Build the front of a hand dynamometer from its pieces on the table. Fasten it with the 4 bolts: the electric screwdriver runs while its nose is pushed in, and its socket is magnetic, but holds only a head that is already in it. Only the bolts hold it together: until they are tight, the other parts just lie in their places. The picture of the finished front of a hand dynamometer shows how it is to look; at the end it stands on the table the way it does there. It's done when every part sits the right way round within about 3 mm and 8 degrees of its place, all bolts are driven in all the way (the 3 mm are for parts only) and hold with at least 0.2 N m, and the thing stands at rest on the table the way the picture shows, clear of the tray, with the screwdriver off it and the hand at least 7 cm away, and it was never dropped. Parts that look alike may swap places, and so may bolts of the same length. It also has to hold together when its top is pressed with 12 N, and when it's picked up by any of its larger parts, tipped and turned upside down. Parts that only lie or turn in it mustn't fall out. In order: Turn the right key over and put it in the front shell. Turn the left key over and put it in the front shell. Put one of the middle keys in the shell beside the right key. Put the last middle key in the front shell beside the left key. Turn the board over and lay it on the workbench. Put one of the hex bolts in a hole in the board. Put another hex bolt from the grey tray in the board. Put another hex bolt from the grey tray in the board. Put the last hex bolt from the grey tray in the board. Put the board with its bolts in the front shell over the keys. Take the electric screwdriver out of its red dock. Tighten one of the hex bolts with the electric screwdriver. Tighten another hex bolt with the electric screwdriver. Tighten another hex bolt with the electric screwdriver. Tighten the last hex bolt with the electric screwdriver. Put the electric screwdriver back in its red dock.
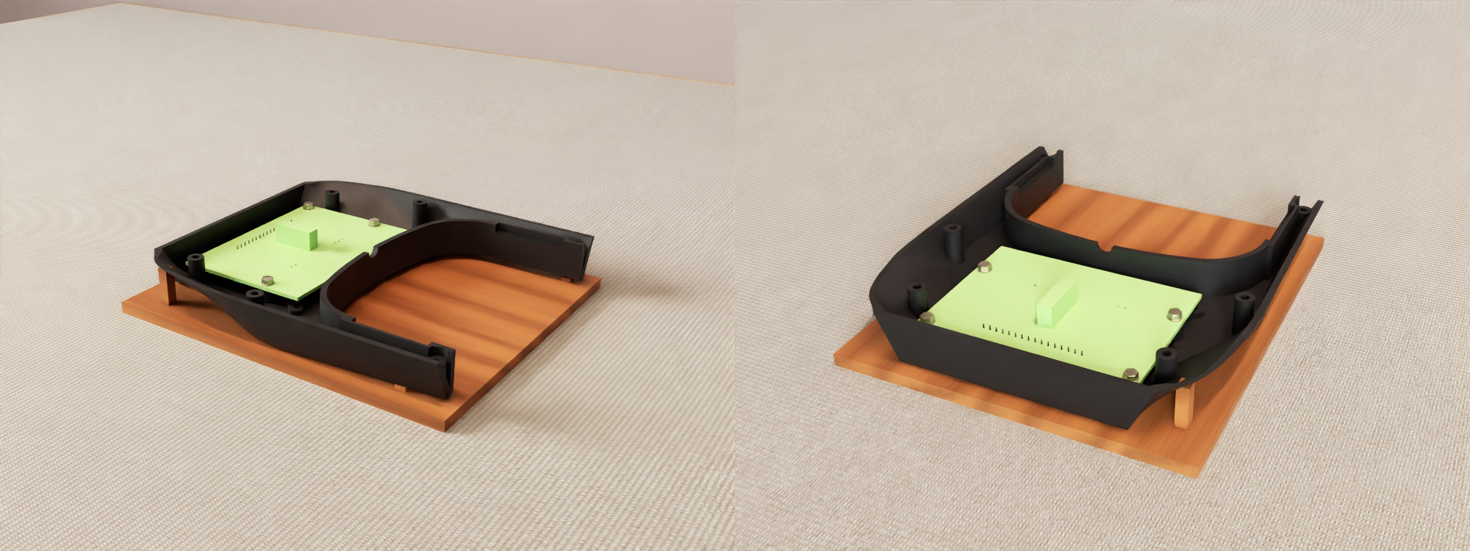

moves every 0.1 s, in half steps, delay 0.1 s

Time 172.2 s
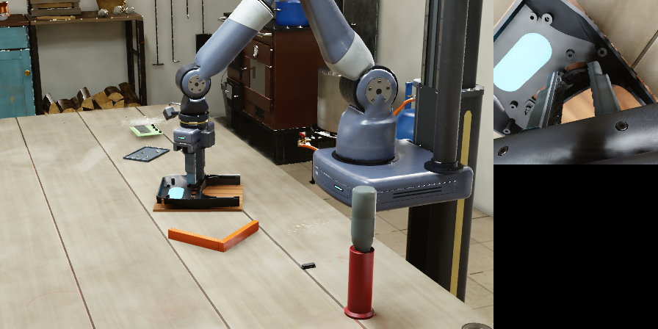C518 R472652671500600501544499590028e523527684

R503508502
R503506502
hold
hold
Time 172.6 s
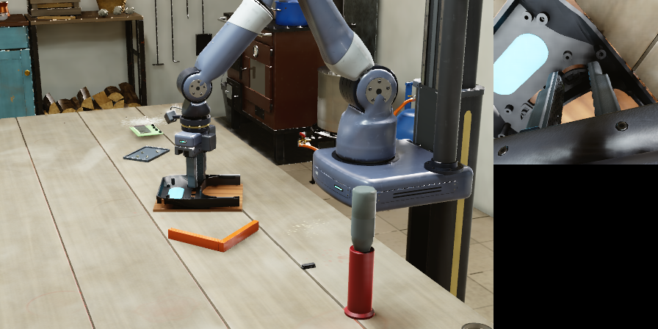C518 R473653671500600501545499590028e522527684

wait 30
R502500501
R502502501
R500504503
hold
R500502500
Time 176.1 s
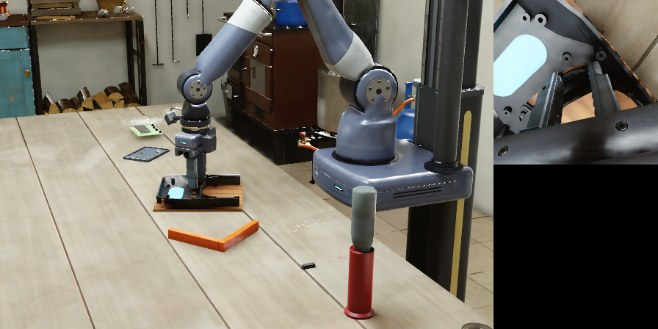C518 R472653671500600501545499590028e522528684

hold
R500500500
R500500500
R500502500
R502502501
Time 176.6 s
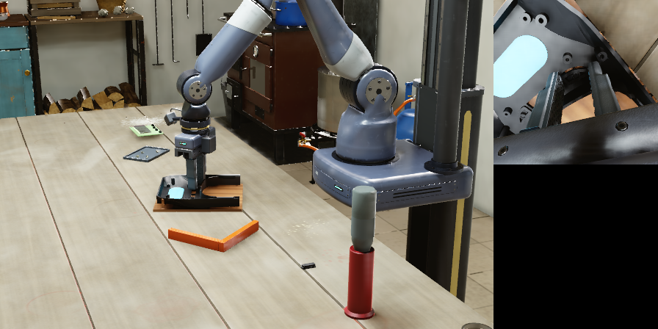C518 R472654671500600501545499590028e522528684

hold
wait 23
R499502502
hold
R499502502
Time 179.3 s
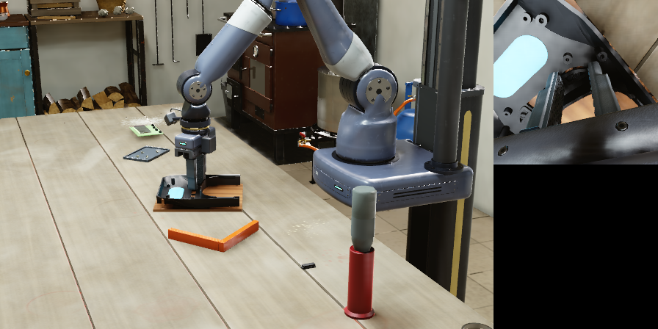C518 R472654671500600501544499590028e521528684

R499502502
hold
hold
hold
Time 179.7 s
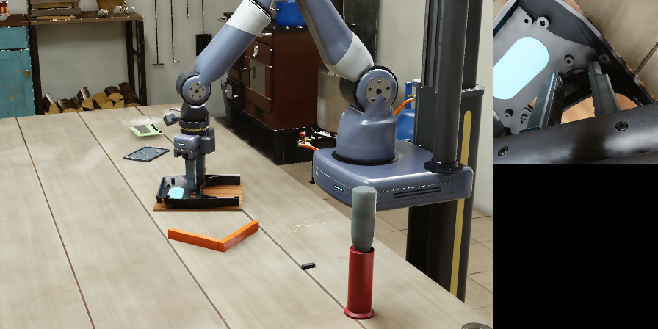C518 R472654671500600501545499590028e521528684

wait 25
R502500501
hold
R502502501500498500505
hold
hold
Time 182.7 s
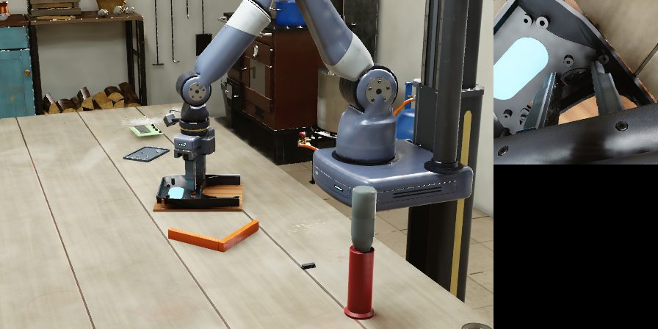C518 R472655671500600501544499590033e521528684

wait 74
R500496500
R500490500
R503484500
R503472500
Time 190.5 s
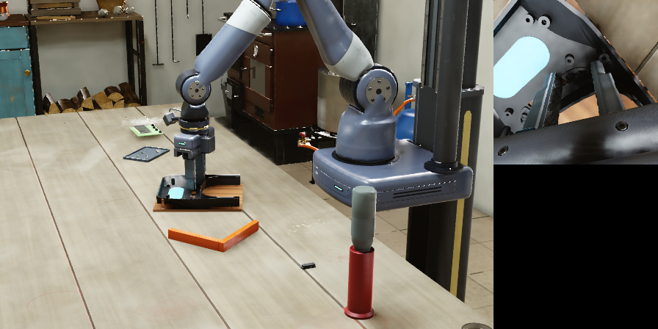C518 R472653671500600501544500590033e522527684

R504462495500500503500
R510458483501496506500
R521460468504492508500
R533468448507488515500
